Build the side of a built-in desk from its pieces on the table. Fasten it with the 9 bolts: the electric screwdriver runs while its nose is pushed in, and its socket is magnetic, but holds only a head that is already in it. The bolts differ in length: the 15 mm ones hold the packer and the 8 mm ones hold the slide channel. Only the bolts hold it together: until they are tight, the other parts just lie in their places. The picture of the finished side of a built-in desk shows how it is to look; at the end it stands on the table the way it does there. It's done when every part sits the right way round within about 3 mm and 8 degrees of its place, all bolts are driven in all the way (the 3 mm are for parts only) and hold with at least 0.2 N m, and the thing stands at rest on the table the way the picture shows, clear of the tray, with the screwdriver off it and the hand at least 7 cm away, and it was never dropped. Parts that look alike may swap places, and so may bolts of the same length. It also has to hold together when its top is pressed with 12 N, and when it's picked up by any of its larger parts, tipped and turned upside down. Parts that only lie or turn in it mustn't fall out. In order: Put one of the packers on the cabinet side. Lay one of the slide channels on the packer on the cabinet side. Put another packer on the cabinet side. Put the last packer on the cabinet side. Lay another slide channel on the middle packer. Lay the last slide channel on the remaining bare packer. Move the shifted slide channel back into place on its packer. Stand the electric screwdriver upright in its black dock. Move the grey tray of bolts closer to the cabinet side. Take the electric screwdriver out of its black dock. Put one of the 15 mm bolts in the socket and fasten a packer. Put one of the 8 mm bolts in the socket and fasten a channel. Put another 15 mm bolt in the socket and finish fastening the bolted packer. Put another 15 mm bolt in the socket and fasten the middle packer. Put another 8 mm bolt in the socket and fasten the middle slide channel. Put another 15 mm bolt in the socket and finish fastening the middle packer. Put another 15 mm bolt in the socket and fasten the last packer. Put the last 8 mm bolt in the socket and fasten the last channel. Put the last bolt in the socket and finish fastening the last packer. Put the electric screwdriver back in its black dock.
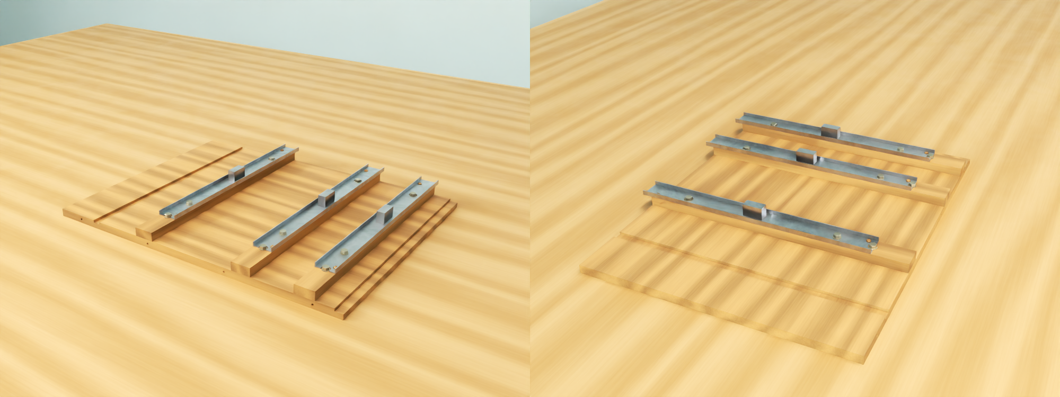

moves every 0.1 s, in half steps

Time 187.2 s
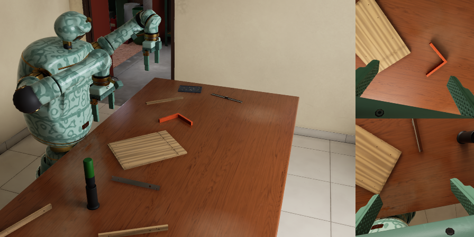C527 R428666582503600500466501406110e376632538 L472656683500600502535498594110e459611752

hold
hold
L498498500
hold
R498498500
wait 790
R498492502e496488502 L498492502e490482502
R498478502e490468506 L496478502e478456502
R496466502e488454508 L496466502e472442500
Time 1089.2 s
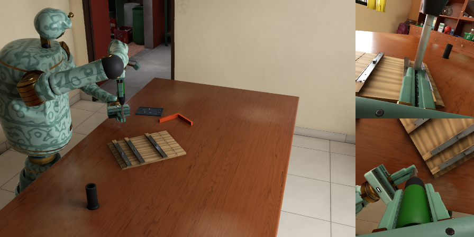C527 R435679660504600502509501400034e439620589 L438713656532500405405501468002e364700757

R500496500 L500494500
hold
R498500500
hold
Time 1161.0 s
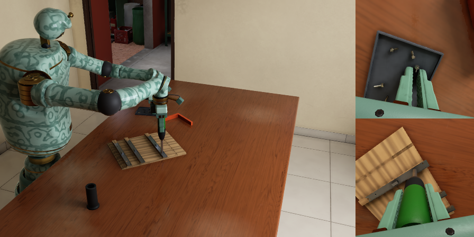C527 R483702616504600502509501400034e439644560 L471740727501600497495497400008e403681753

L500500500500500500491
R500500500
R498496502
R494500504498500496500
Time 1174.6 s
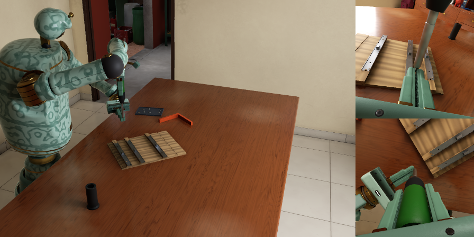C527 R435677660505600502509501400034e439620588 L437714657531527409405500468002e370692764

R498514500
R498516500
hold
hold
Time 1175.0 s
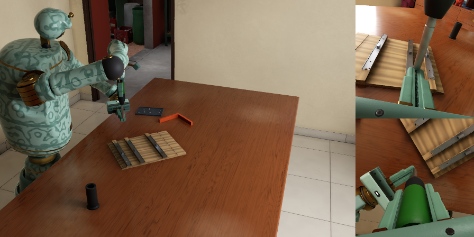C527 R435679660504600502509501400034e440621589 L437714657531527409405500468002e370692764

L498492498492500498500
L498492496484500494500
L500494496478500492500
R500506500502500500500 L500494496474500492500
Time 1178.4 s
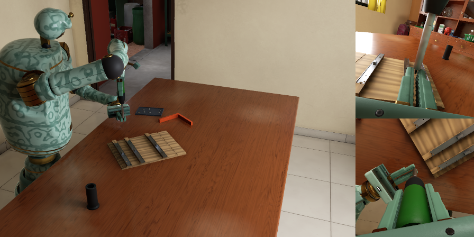C527 R435678660504600502509502400034e439621588 L438713657532499405405501468005e358705751

hold
hold
R498494500
R498492500
R498488500
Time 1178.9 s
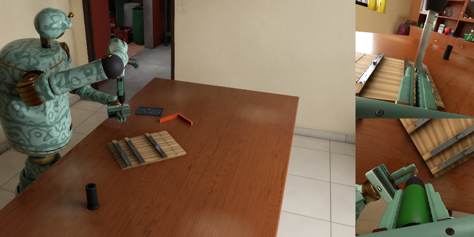C527 R435677660504600502509502400034e439620588 L438713657532499405405501468005e358705751

R498484500
R498484500
R498486498
R500490498
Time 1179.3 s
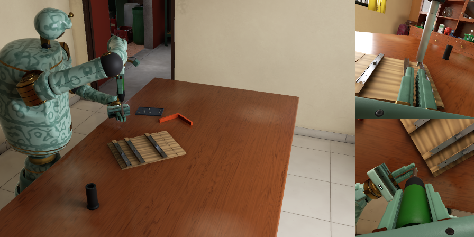C527 R435674660505600502509502400034e439618588 L438713657532499405405501468005e358705751

R500490500
R498492500
hold
hold
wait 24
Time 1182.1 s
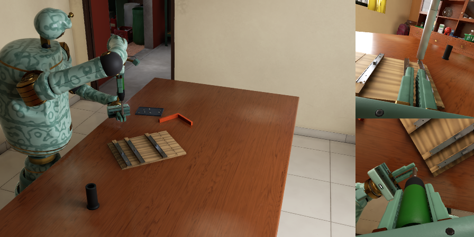C527 R435674660505600502509502400034e439618588 L438713657532499405405501468005e358705751

hold
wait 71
R506500498 L500500504504500496500
R520504492 L502502512512500490500
R538510487 L508504526524500484500
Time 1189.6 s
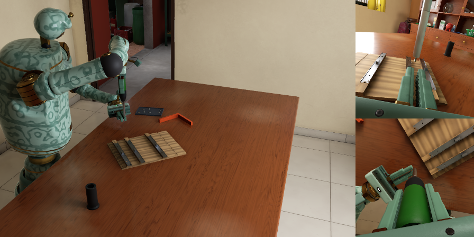C527 R437674659505600502509502400034e439618588 L438713658532502405405505468005e358704753

R556518481 L511508540538504477500
R570524475 L515510550546508471500
R580526471e510542480 L517510556550510467500
R584528471 L517510560553514465500
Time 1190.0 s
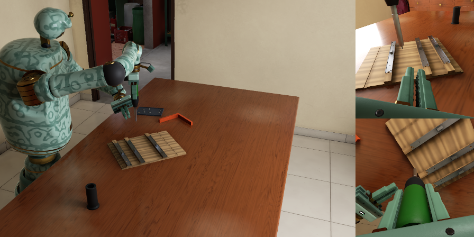C527 R453680653504600502509502400034e441625583 L442716669530529409409538482005e363694763

R580530471 L517510562552518467500
R570534475 L517510564552520469500
R556538481 L517510564552524469500
R536538487 L515510562552528471500
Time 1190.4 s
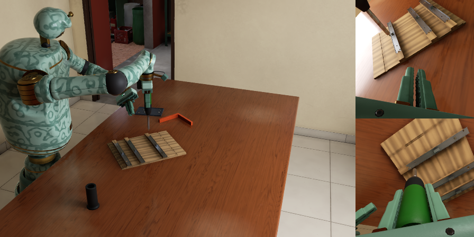C527 R467689648504600502509502400034e442634582 L445720683526555421421559515005e368684769

R516532494 L515510564550532475500
R504522498 L515508566550534477503
R500510500 L515508564548536479500
R498500500 L515508566548540481500
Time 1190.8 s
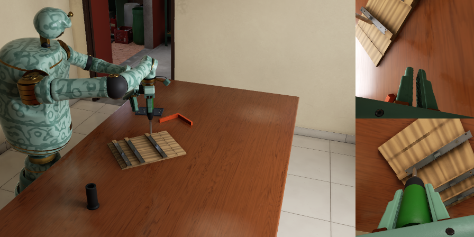C527 R469693648505600502509502400034e442638582 L449723698520577439441559555007e374677772

L515508566548542483500
L517506566546544485500
L515504564546546489500
L515504564544548493500
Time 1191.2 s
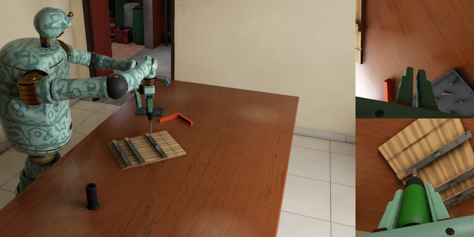C527 R469693648505600502509502400034e442638582 L452725714513592463471539588007e380673771

L515506564544548497500
L515506566542550501500
L515504566540550503500
L513508560536546505500e530504486
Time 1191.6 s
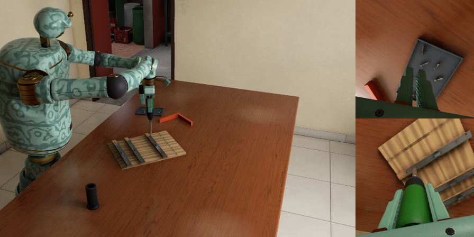C527 R469693648505600502509502400034e442638582 L456727729504599489506510599007e388671769

L509520550530540506500
L506530534522530506500
L502534516
L498530504504504500500
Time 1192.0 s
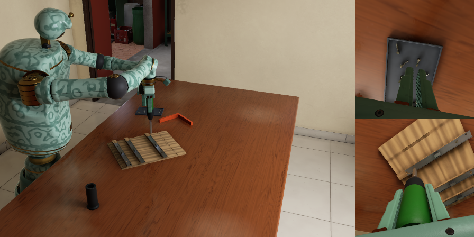C527 R469693648505600502509502400034e443638581 L457733736500600502523499597007e391674766

hold
hold
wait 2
L500500500
hold
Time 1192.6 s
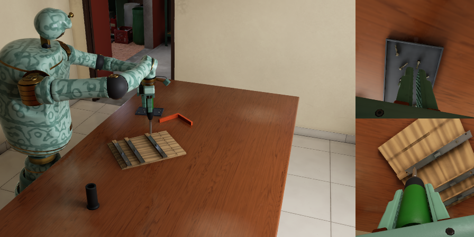C527 R469693648505600502509502400034e443638581 L457734736500600502524498597007e391675766

hold
hold
hold
hold
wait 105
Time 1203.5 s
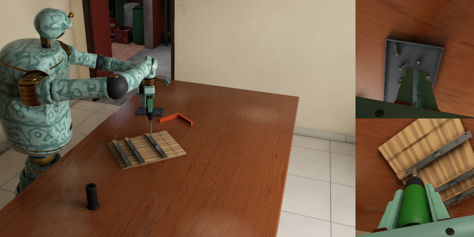C527 R469693648505600502509502400034e443638581 L457734736500600502524498597007e391675766

hold
hold
hold
hold
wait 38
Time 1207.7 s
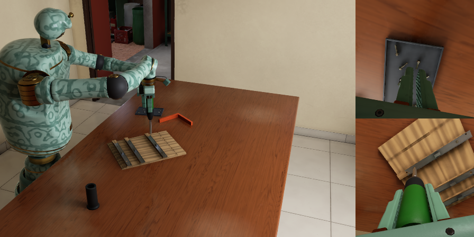C527 R469693648505600502509502400034e443638581 L457734736500600502524498597007e391675766

R498500500 L498502500
R498506498 L498506502500502500500
R498510498 L498510502
R498512498 L500512502500502500500
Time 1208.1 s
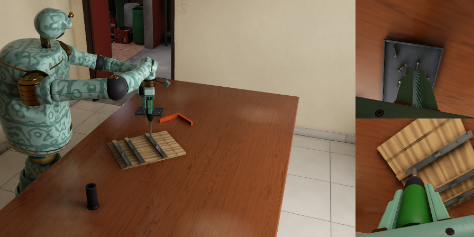C527 R469695648505600502509502400034e443639581 L457736737500600502525498597007e391675766

R496512500 L500514502500502500500
R498510500 L498512502500502500500
R498506500 L498508502500502500500
R498504500 L500506502
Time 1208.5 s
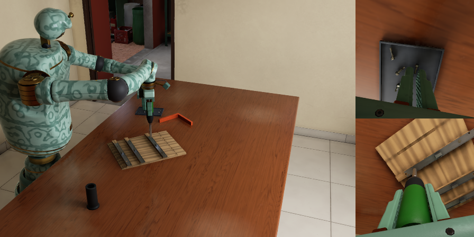C527 R469698648505600502509502400034e443641581 L457739737500600502526498596007e391677765

R498504500 L500506500
L498506500
R498500500 L498506500
R498502500 L498504500
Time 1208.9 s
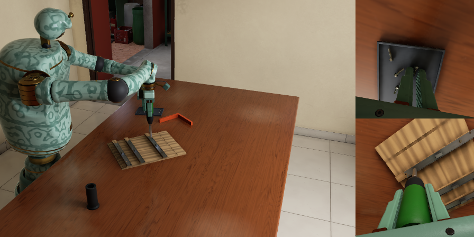C527 R468699648505600502509502400034e443641581 L457740737500600502526498596007e391677765

R500502498 L498502500
R502500498
R502498500 L500500500
R500498504
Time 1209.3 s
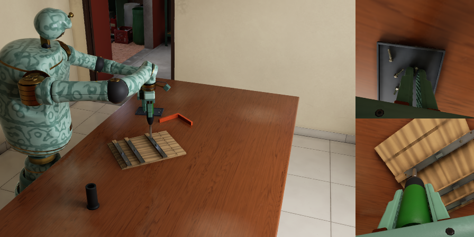C527 R469700648504600502509502400034e443642581 L457740737500600502526498596007e390677765

R498496504
R494496502
R492498498
R494498496
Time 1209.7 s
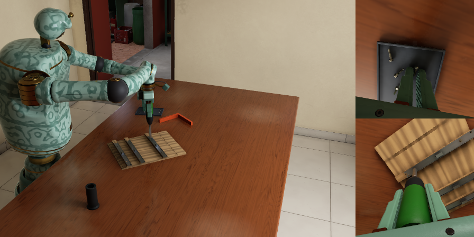C527 R468700648505600502509502400034e443642581 L457740737500600502526498596007e391677765

R498498494
R502498494
R506498498
R506498502498500502500
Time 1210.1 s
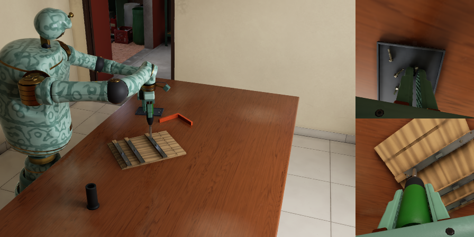C527 R469700648504600503509502400034e443642581 L457740737500600502526498596007e391677765

R502498504
R498498506
R494496504
R492496502
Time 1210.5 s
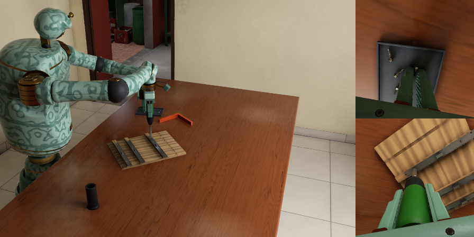C527 R469700648504600501509501400034e443642582 L457740737500600502526498596007e391677765

R494498498
R500500496
hold
R500500498
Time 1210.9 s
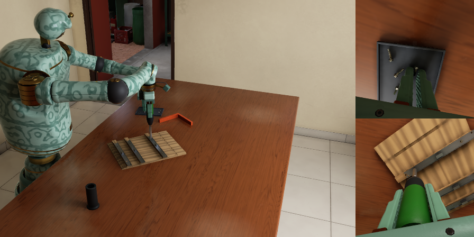C527 R469700648504600502509502400034e443642581 L457740737500600502526498596007e391677765

hold
R498500500
hold
hold
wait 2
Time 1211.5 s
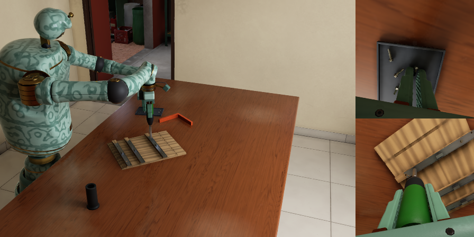C527 R469700648505600502509502400034e443642581 L457740737500600502526498596007e391677765

hold
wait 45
R498502500
R498504500
hold
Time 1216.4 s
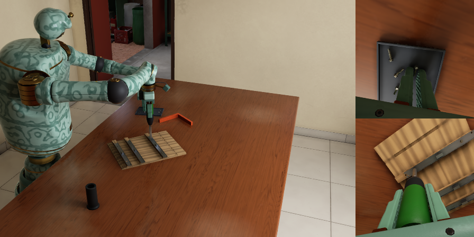C527 R468700648505600502509502400034e443642581 L457740737500600502526498596007e391677765

R500504498
R500506498
hold
R498504500
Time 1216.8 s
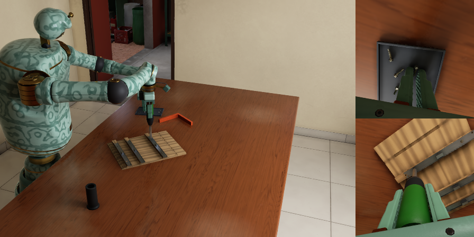C527 R469701648504600502509502400034e443642581 L457740737500600502526498596007e391677765

R498504500
R498506500
hold
hold
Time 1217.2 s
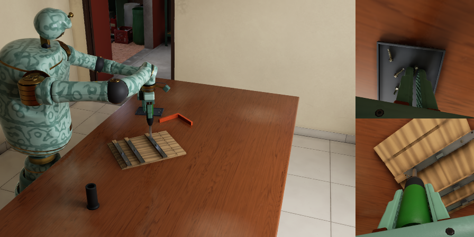C527 R469701648505600502509502400034e443643582 L457740737500600502526498596007e391678765

hold
hold
R498506498
hold
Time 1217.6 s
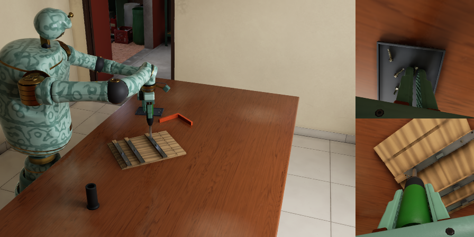C527 R469701648505600502509502400034e443643581 L457740737500600502526498596007e391677765

hold
R500506500
hold
hold
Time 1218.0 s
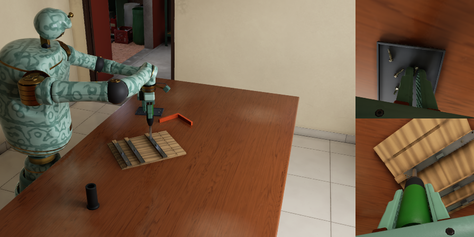C527 R469701648504600502509502400034e443643582 L457740737500600502526498596007e391678765

hold
hold
R498506500
hold
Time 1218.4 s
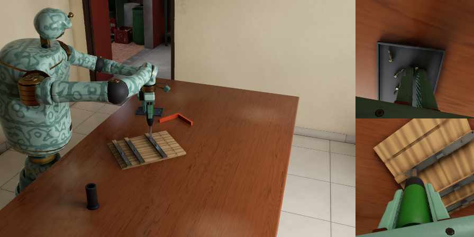C527 R469701648504600502509502400034e443643582 L457740737500600502526498596007e391678765

hold
R498506498
hold
hold
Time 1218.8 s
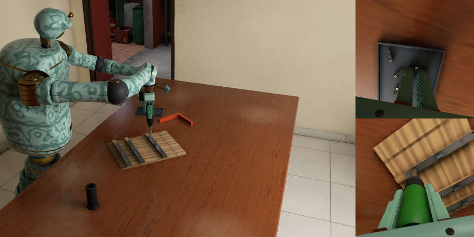C527 R469701648505600502509502400034e443643581 L457740737500600502526498596007e391678765

hold
R498506500
hold
R498506500
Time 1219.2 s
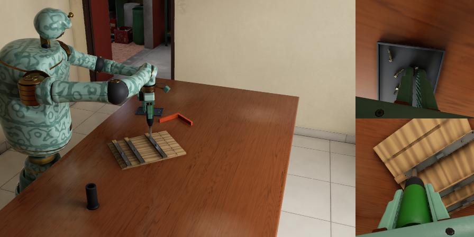C527 R469702648505600502510502400034e443643581 L457740737500600502526498596007e391677765

hold
hold
hold
R498506498
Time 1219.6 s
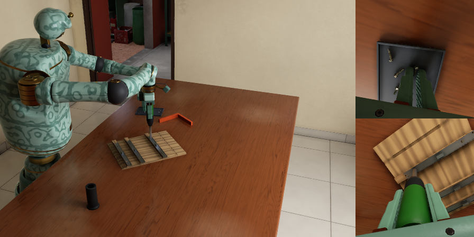C527 R469702648505600502509502400034e443643582 L457740737500600502526498596007e391677765

hold
R498502500
R500498500
hold
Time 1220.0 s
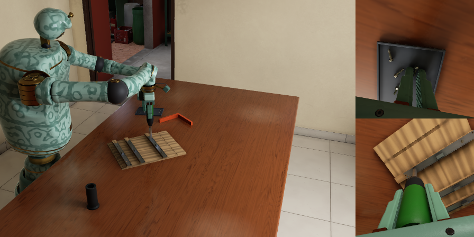C527 R469701648504600502509502400034e443643582 L457740737500600502526498596007e391678765

R498506498
R498510498
R498510500
hold
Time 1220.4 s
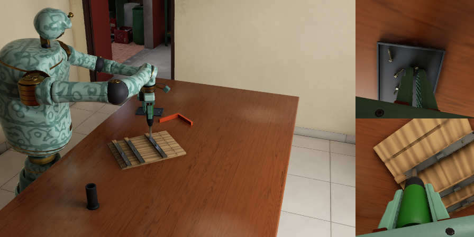C527 R469702648505600502510502401034e443643581 L457740737500600502526498596007e391677765

hold
hold
hold
Re500472502
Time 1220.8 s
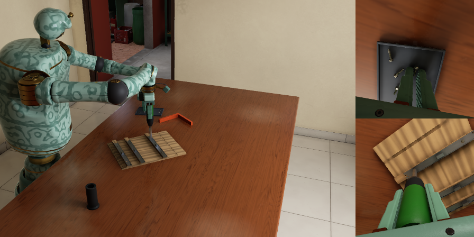C527 R469702648505600502509502400034e443643582 L457740737500600502526498596007e391678765

hold
hold
hold
hold
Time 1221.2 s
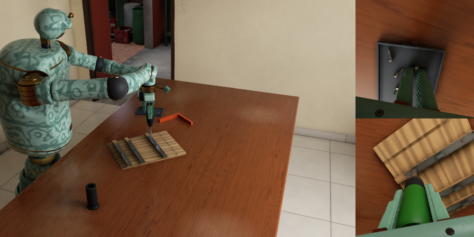C527 R469702648505600502509502400034e443639582 L457740737500600502526498596007e391678765

hold
hold
hold
hold
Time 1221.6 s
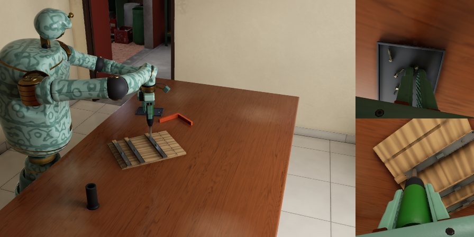C527 R469702648505600502509502400034e443639582 L457740737500600502526498596007e391678765

hold
hold
hold
hold
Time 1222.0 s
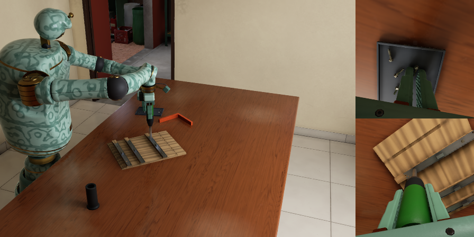C527 R469702648505600502509502400034e443639582 L457740737500600502526498596007e391678765

hold
hold
hold
hold
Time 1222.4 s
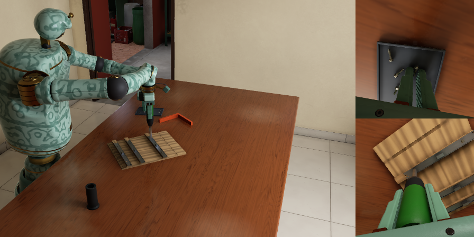C527 R469702648505600502509502400034e443639582 L457740737500600502526498596007e391678765

hold
hold
hold
hold
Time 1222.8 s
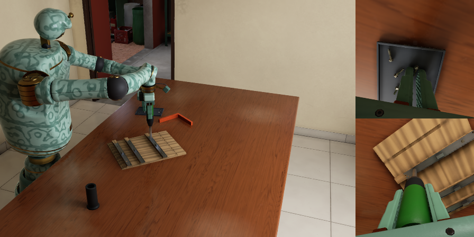C527 R469702648505600502509502400034e443639582 L457740737500600502526498596007e391678765

hold
hold
hold
hold
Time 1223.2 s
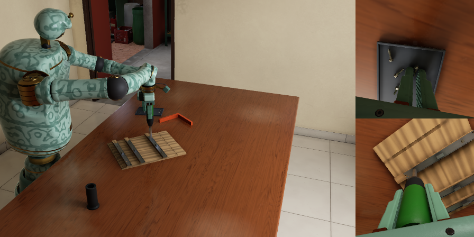C527 R469702648505600502509502400034e443639582 L457740737500600502526498596007e391678765

hold
hold
hold
hold
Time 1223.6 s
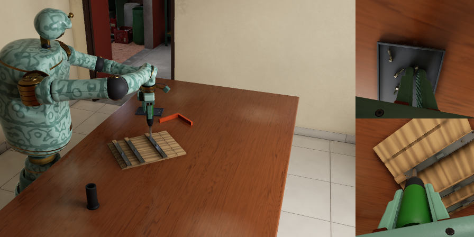C527 R469702648505600502509502400034e443639582 L457740737500600502526498596007e391678765

hold
hold
hold
hold
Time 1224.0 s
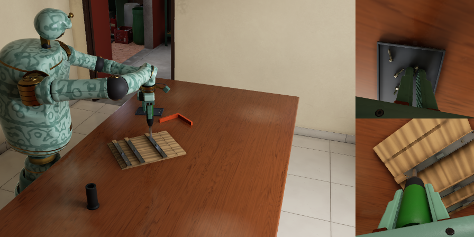C527 R469702648505600502509502400034e443639582 L457740737500600502526498596007e391678765

hold
hold
hold
hold
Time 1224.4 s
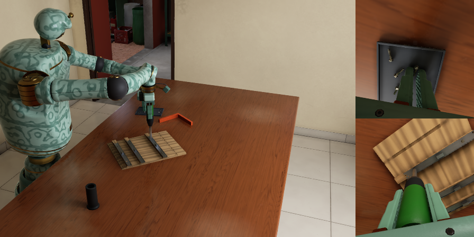C527 R469702648505600502509502400034e443639582 L457740737500600502526498596007e391678765

hold
hold
hold
hold
